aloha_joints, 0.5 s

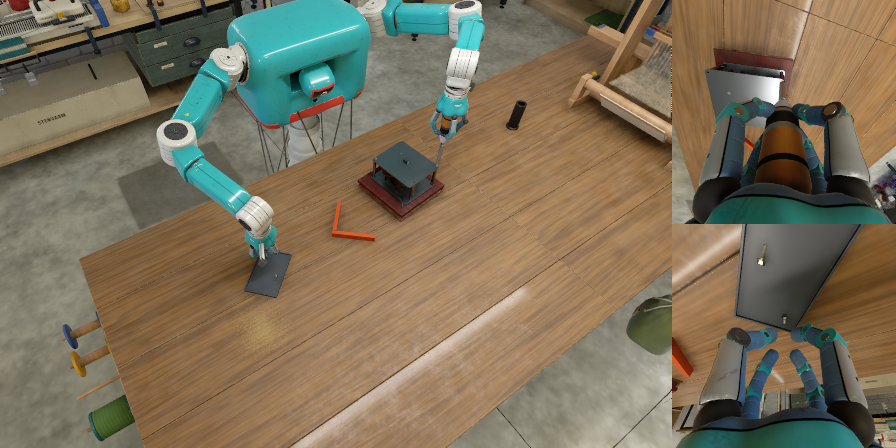R joints 70 65 -72 73 -79 89 -1, 495 -403 827, -23 10 -97, -91 -37 17, 24, tips 0 -19 123, 19 0 123, 0 19 123, -18 0 123. L joints 101 48 -77 77 -76 94 112, 541 185 1020, 2 -1 -100, 47 88 0, 28, tips 0 20 122, 22 0 122, 0 -21 122, -19 0 121. Torso joints 379. Base. Camera 1206 -613 1845, -52 33 -79, 53 85 0
[1.760, 0.845, -1.347, 1.350, -1.331, 1.640, 1.960, 0.23, 0.000, 0.020, 0.122, 0.022, 0.000, 0.122, 0.000, -0.021, 0.122, -0.019, 0.000, 0.121, 1.214, 1.130, -1.263, 1.267, -1.372, 1.551, -0.010, 0.19, 0.000, -0.019, 0.123, 0.019, 0.000, 0.123, 0.000, 0.019, 0.123, -0.018, 0.000, 0.123, 0.379, 0.000, 0.000, 0.000]

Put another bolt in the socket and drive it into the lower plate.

[1.762, 0.843, -1.346, 1.356, -1.330, 1.639, 1.968, 0.10, 0.002, 0.000, 0.111, -0.010, -0.002, 0.101, 0.009, 0.010, 0.102, 0.000, -0.002, 0.111, 1.214, 1.130, -1.264, 1.267, -1.372, 1.550, -0.010, 0.20, 0.000, -0.019, 0.123, 0.019, 0.000, 0.123, 0.000, 0.019, 0.123, -0.018, 0.000, 0.123, 0.379, 0.000, 0.000, 0.000]
